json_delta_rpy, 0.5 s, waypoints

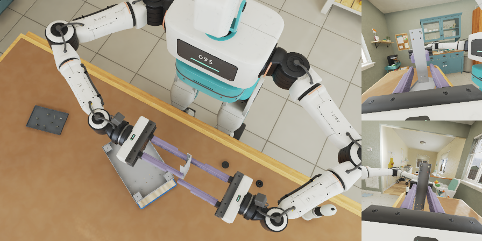R 470 99 388, -1 100 -2, 100 1 0, 35. L 471 115 351, 0 -100 0, -100 0 0, 54. Base. Camera 624 176 1220, -30 -16 -94, -49 87 0

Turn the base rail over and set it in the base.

{"right": {"position": {"x": 0.4, "y": -6.7, "z": -0.9}, "rotation": {"roll": -0.4, "pitch": -0.2, "yaw": 0.0}, "grip": 0.01}, "left": {"position": {"x": -1.0, "y": 58.1, "z": 9.0}, "rotation": {"roll": -0.1, "pitch": 0.0, "yaw": 0.0}}}
